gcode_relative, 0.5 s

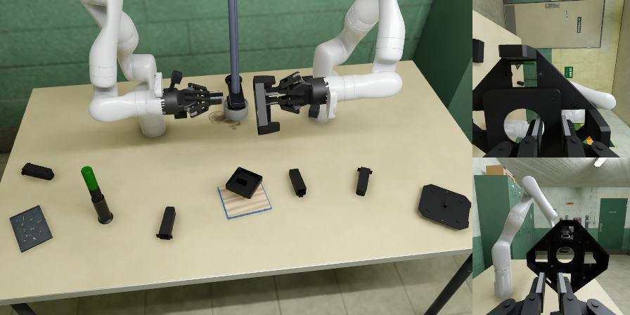R 355 -101 368, 0 100 0, 100 0 0, 16. L 394 59 391, -5 -100 -8, 0 -7 100, 23. Camera 1292 -143 1121, -68 7 -73, 12 99 -1

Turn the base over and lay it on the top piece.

T1 G91 G1 X0.0 Y-0.1 Z0.0
T2 G91 G1 X4.5 Y-26.3 Z12.3 A-3.4 B0.4 C1.9 S0.1
